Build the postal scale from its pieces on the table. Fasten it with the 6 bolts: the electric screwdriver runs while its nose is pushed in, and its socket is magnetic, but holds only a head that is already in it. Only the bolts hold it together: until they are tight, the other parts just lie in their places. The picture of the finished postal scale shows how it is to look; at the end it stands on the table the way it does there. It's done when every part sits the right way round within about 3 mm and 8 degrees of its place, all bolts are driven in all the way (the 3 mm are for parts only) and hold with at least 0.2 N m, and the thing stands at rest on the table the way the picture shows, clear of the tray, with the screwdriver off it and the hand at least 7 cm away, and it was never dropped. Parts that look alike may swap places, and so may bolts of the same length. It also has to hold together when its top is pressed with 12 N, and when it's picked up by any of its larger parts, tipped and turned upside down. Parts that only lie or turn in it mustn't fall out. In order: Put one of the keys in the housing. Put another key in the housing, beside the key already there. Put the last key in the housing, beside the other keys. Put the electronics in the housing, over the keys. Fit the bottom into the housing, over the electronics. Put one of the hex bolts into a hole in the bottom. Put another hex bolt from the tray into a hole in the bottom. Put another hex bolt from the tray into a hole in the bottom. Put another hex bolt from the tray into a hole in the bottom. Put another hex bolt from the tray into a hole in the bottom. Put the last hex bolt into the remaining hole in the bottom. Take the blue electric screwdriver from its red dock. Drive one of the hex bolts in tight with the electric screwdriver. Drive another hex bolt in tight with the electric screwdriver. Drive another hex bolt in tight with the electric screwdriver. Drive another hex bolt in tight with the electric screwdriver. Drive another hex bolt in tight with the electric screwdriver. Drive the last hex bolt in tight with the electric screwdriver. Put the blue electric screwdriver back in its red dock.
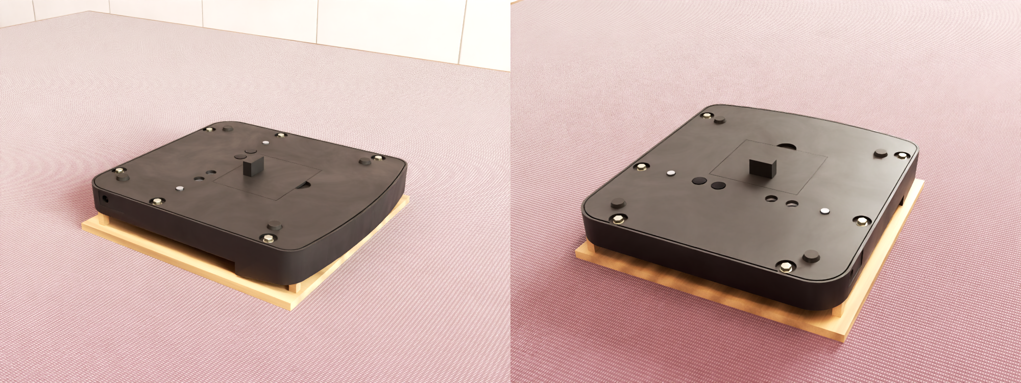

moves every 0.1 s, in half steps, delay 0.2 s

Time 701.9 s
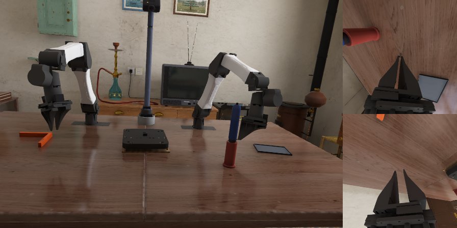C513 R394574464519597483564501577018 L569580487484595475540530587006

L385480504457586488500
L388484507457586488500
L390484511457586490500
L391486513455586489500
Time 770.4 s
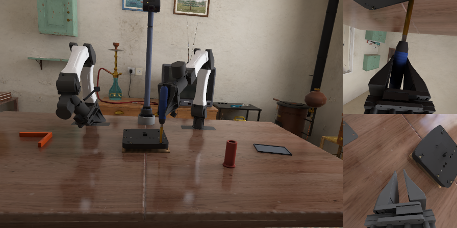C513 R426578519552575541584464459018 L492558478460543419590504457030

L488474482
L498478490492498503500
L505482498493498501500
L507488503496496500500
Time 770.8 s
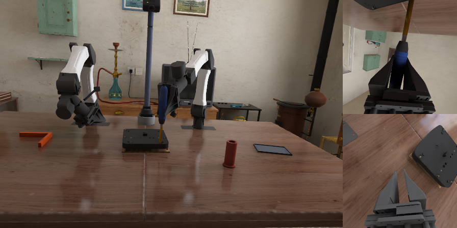C513 R426578519552575541584464459018 L492558478460543419590504457030

L508492506496498498500
L507498505499498497500
L506504507
hold
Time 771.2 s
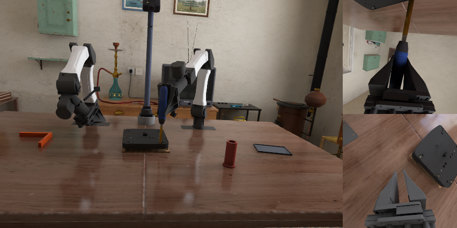C513 R426578519552575541584464459018 L492558478460543419590504457030

hold
hold
hold
hold
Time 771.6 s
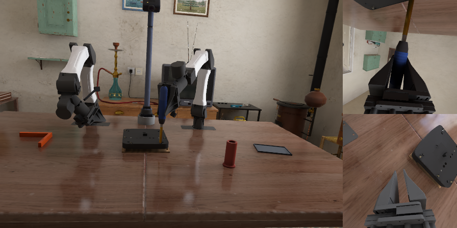C513 R426578519552575541584464459018 L492558478460543419590504457030

hold
hold
hold
hold
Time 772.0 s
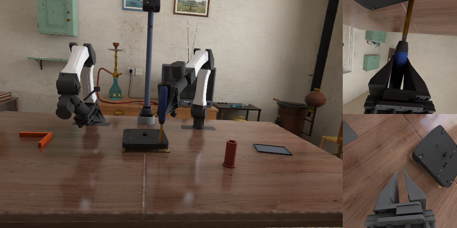C513 R426578519552575541584464459018 L492558478460543419590504457030

hold
hold
hold
hold
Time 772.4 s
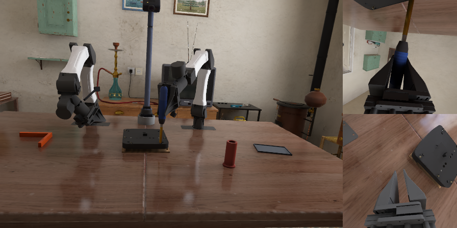C513 R426578519552575541584464459018 L492558478460543419590504457030

hold
hold
hold
hold
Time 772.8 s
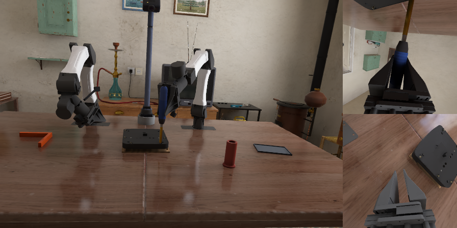C513 R426578519552575541584464459018 L492558478460543419590504457030

hold
hold
hold
hold
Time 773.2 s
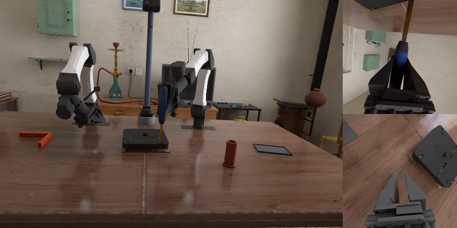C513 R426578519552575541584464459018 L492558478460543419590504457030

hold
hold
hold
hold
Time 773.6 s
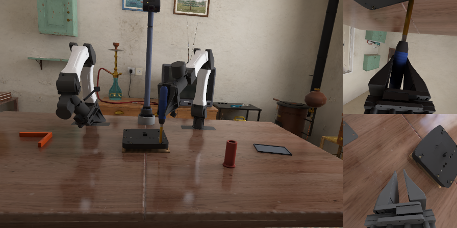C513 R426578519552575541584464459018 L492558478460543419590504457030

hold
hold
hold
hold
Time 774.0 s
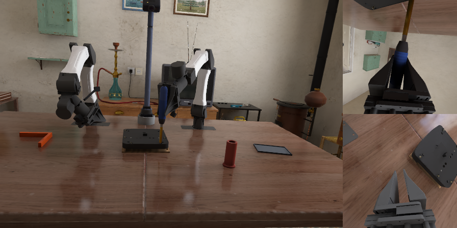C513 R426578519552575541584464459018 L492558478460543419590504457030

hold
hold
hold
hold
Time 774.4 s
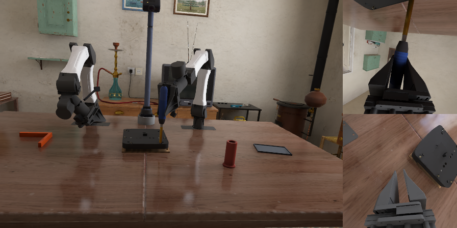C513 R426578519552575541584464459018 L492558478460543419590504457030

hold
hold
hold
hold
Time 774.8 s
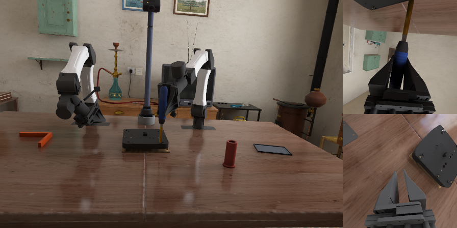C513 R426578519552575541584464459018 L492558478460543419590503457030

hold
hold
hold
hold
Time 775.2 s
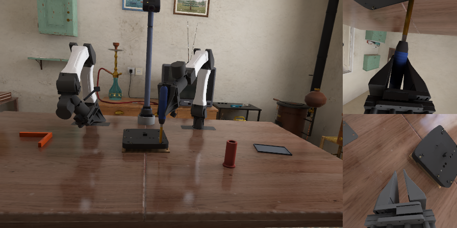C513 R426578519552575541584464459018 L492558478460543419590503457030

hold
hold
hold
hold
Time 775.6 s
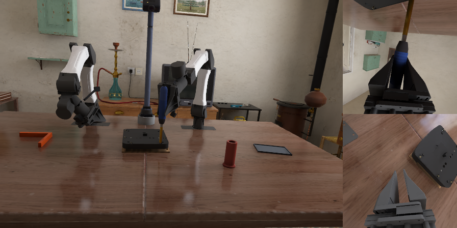C513 R426578519552575541584464459018 L492558478460543419590503457030

hold
hold
hold
hold
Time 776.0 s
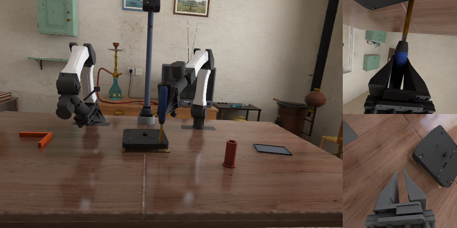C513 R426578519552575541584464459018 L492558478460543419590503457030

hold
hold
hold
hold
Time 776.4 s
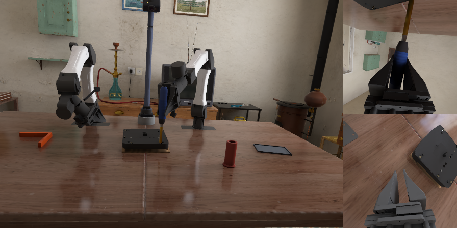C513 R426578519552575541584464459018 L492558478460543419590503457030

hold
hold
hold
hold
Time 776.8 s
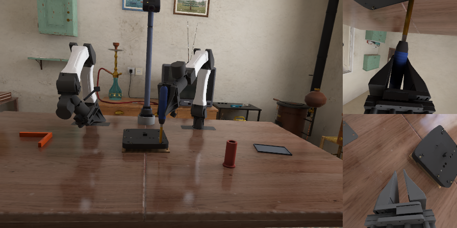C513 R426578519552575541584464459018 L492558478460543419590503457030

hold
hold
hold
hold
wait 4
